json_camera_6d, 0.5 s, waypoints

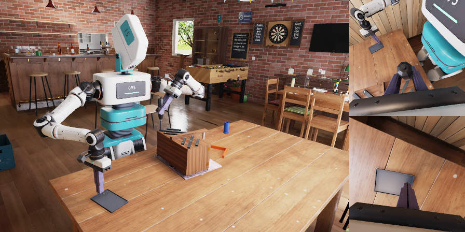R -339 336 1094, -1 96 30, -82 -18 54, 2. L -89 -27 1421, -54 84 0, -44 -28 85, 34. Base. Camera 1457, 4 -95 -30
{"right": {"position": [-0.339, 0.336, 1.094], "rotation": [-0.566, 0.237, -0.789, -0.824, -0.178, 0.538], "gripper": 0.002}, "left": {"position": [-0.089, -0.027, 1.421], "rotation": [-0.715, -0.465, -0.521, -0.439, -0.281, 0.853], "gripper": 0.034}, "base": [0.000, 0.000, 0.000]}

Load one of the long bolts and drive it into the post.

{"right": {"position": [-0.274, 0.280, 1.125], "rotation": [-0.091, 0.394, -0.915, -0.956, 0.221, 0.190], "gripper": 0.000}, "left": {"position": [-0.089, -0.023, 1.421], "rotation": [-0.715, -0.467, -0.520, -0.439, -0.279, 0.854], "gripper": 0.024}, "base": [0.000, 0.000, 0.000]}
